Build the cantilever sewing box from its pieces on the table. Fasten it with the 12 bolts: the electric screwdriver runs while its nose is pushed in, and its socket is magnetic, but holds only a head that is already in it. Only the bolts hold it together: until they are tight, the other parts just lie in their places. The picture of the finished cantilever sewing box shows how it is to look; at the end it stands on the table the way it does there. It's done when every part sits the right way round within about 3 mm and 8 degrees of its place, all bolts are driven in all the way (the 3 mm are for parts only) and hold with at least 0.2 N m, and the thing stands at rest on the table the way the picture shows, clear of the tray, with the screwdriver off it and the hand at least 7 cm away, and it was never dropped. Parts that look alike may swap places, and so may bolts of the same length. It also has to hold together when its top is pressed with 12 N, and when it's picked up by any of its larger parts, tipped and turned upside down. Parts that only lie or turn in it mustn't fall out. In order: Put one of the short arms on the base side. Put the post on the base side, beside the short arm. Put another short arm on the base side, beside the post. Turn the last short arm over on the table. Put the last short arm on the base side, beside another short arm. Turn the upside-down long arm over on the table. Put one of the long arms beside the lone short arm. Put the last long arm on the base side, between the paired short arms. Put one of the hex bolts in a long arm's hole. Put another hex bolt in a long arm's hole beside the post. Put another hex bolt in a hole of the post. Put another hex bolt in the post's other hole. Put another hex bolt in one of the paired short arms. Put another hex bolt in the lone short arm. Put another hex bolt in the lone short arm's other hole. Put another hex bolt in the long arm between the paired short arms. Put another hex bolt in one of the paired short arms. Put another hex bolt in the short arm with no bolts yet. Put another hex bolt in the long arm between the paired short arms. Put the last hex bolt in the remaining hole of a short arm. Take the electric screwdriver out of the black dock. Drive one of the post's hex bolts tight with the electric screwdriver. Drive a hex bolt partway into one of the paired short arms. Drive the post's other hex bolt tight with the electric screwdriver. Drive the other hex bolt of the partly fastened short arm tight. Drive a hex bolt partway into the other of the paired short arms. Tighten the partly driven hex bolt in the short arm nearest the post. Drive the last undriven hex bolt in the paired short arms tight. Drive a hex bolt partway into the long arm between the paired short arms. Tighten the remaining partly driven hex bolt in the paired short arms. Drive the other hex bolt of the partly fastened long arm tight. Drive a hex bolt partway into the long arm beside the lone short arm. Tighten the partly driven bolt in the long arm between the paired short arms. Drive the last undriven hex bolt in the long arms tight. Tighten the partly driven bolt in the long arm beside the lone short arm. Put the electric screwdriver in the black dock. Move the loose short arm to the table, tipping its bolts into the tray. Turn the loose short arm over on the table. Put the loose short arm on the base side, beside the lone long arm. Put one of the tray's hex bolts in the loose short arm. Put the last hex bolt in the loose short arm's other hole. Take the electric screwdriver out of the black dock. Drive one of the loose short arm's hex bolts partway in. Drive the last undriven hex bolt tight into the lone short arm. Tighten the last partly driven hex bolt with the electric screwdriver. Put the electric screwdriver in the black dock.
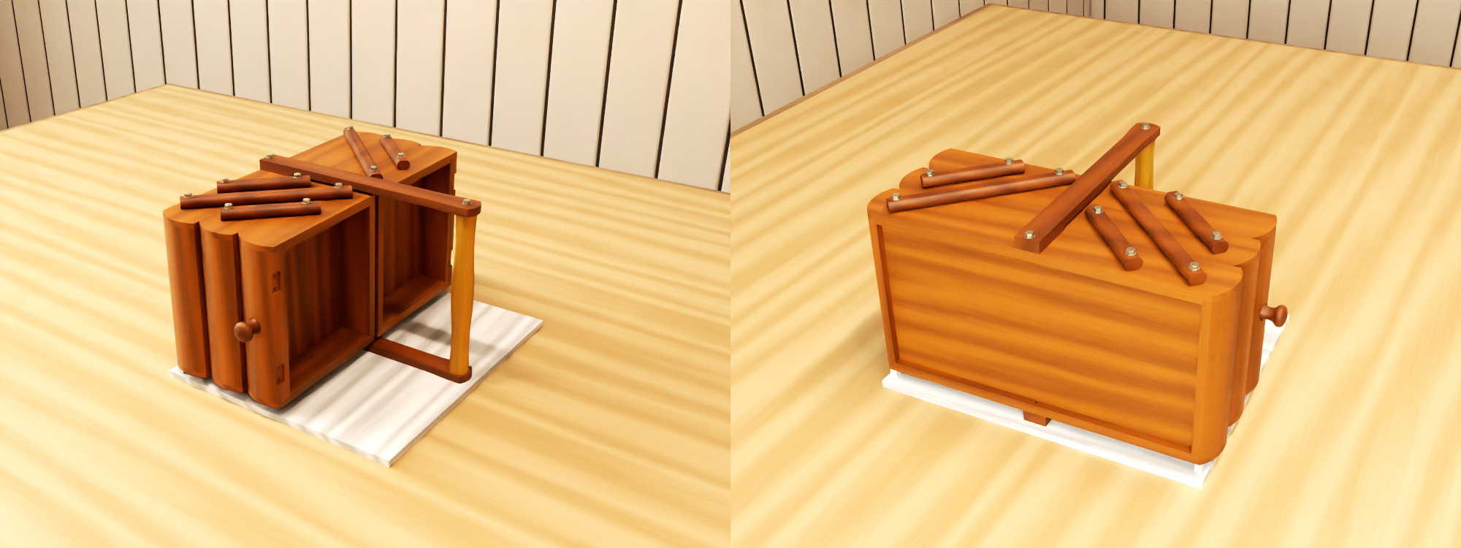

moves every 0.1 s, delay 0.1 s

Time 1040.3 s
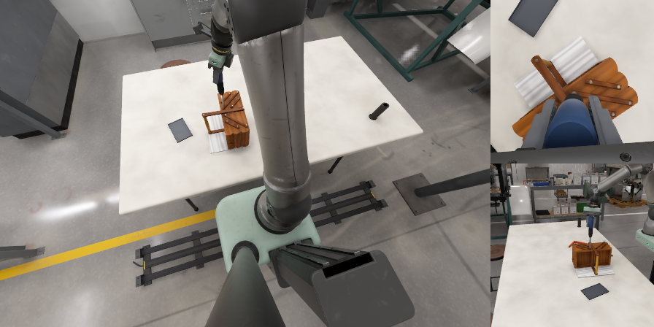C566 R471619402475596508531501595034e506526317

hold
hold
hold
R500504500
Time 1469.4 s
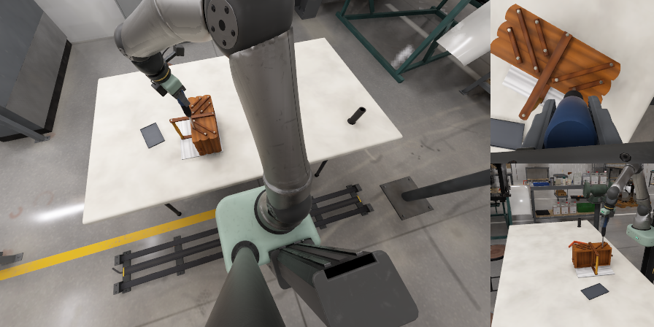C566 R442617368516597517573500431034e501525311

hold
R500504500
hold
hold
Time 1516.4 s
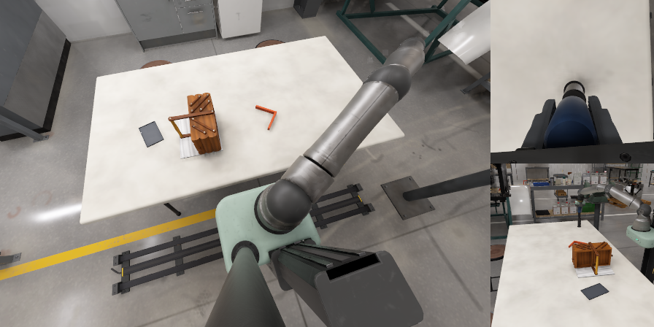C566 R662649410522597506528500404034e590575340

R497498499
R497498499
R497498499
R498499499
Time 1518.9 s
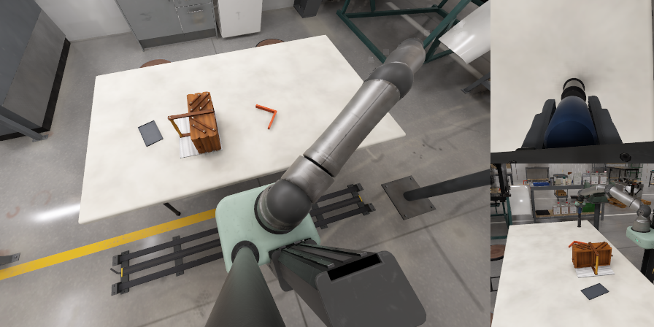C566 R660650410522597506528500404034e589574340

hold
hold
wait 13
R501501500500500500526
hold
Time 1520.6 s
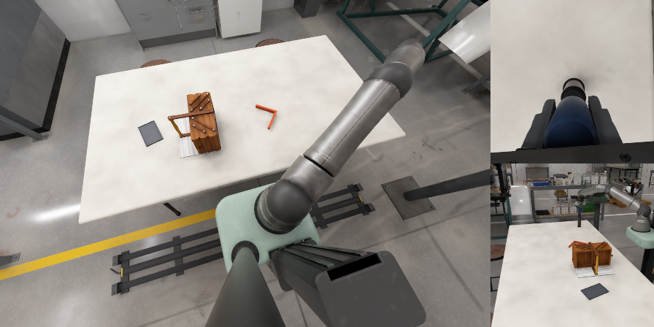C566 R660650410522597506528500404040e589574340

hold
hold
hold
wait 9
R500496500
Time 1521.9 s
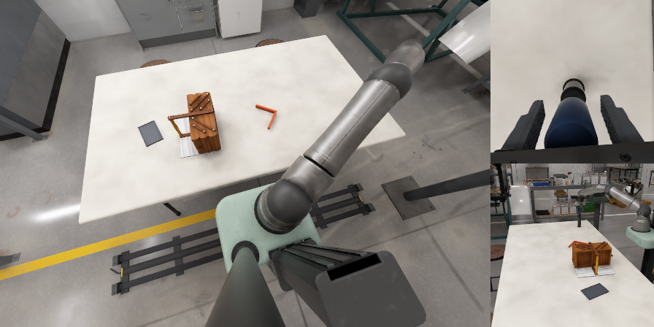C566 R660651410522597506528500404060e589574340

R500489501
R500479501
R499470500
R499464499
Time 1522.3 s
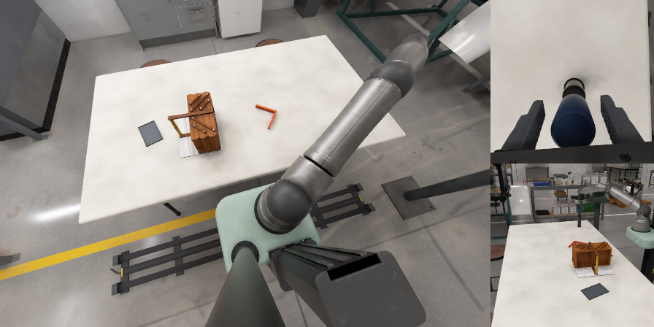C566 R660642410522597506528500404060e588571339

R499464499
R500467500
R500473500
R500478500
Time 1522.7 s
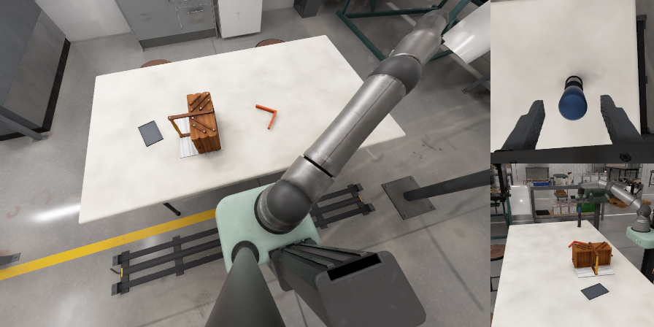C566 R660626410522597506528500404060e588568338

R500484500
R500490500
R500496500
hold
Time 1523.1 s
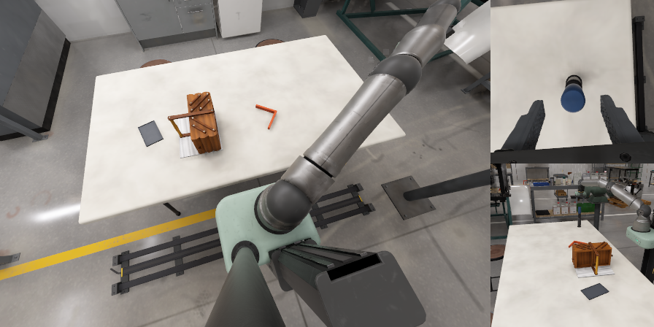C566 R660623410522597506528500404060e587568338

hold
hold
hold
hold
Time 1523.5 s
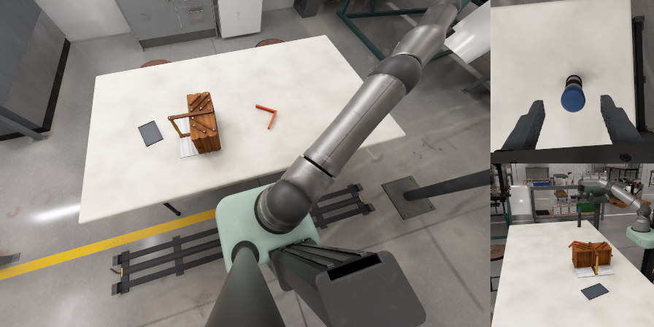C566 R660623410522597506528500404060e587568338

hold
hold
hold
hold
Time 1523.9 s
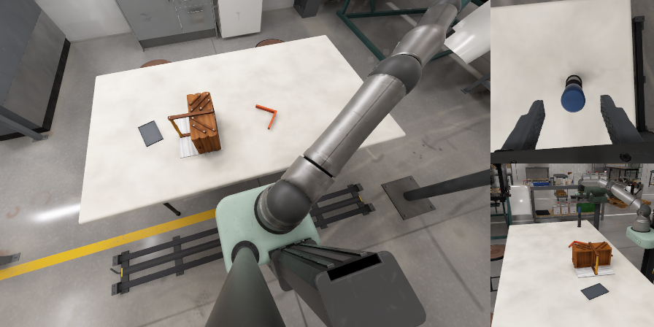C566 R660623410522597506528500404060e587568338

done
